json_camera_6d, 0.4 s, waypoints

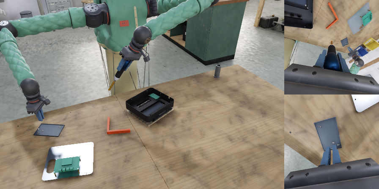R -562 131 1262, 2 82 57, -13 57 -81, 8. L -104 -138 1185, -51 69 51, -64 9 -76, 34. Camera 913, -2 -82 -57
{"right": {"position": [-0.562, 0.131, 1.262], "rotation": [0.992, 0.056, -0.114, -0.126, 0.570, -0.812], "gripper": 0.008}, "left": {"position": [-0.104, -0.138, 1.185], "rotation": [0.579, 0.714, -0.395, -0.638, 0.095, -0.764], "gripper": 0.034}}

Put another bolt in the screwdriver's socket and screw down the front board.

{"right": {"position": [-0.568, 0.134, 1.258], "rotation": [0.932, -0.225, 0.284, 0.361, 0.522, -0.773], "gripper": 0.009}, "left": {"position": [-0.104, -0.139, 1.184], "rotation": [0.578, 0.715, -0.394, -0.637, 0.094, -0.765], "gripper": 0.000}}
